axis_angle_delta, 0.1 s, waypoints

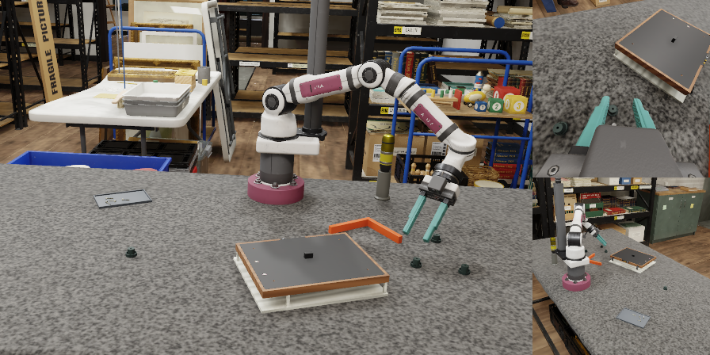R 402 335 78, 54 -46 -71, -59 -80 7, 38. Camera 1596 27 608, -94 -3 -33, -5 100 4

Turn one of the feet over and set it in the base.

position: -0.4 1.5 -0.8; rotation: 0.03 -0.88 -0.47 5.1
